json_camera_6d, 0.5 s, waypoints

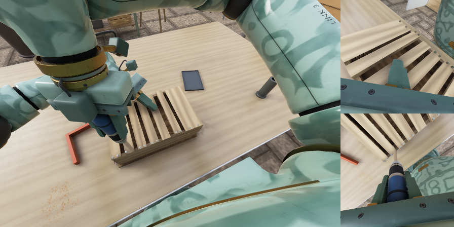R -117 35 251, -1 70 71, 100 8 -6, 32. L -63 -23 449, 74 61 28, -44 75 -49, 0. Base. Head -24 57. Camera 460, 0 -55 -84
{"right": {"position": [-0.117, 0.035, 0.251], "rotation": [0.098, -0.708, 0.699, 0.995, 0.078, -0.060], "gripper": 0.032}, "left": {"position": [-0.063, -0.023, 0.449], "rotation": [0.510, -0.242, -0.825, -0.440, 0.751, -0.492], "gripper": 0.000}, "base": [0.000, 0.000, 0.000], "head": [-0.418, 0.993]}

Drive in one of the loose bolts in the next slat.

{"right": {"position": [-0.117, 0.031, 0.244], "rotation": [0.097, -0.706, 0.702, 0.995, 0.083, -0.053], "gripper": 0.022}, "left": {"position": [-0.063, -0.021, 0.454], "rotation": [0.519, -0.237, -0.821, -0.439, 0.750, -0.495], "gripper": 0.000}, "base": [0.000, 0.000, 0.000], "head": [-0.417, 0.993]}
